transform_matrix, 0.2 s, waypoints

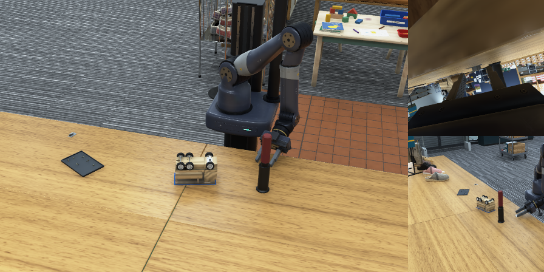R 396 199 21, 87 -26 -42, 29 96 0, 48. Base. Camera 2003 400 1120, -82 -23 -53, -27 96 1
matrix: -0.406 0.290 0.867 0.396 0.124 0.957 -0.262 0.199 -0.905 0.001 -0.424 0.021; gripper: 0.048
base: 0.000 0.000 0.000

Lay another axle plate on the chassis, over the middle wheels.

matrix: -0.443 0.368 0.817 0.396 0.174 0.930 -0.325 0.198 -0.879 -0.002 -0.476 0.030; gripper: 0.049
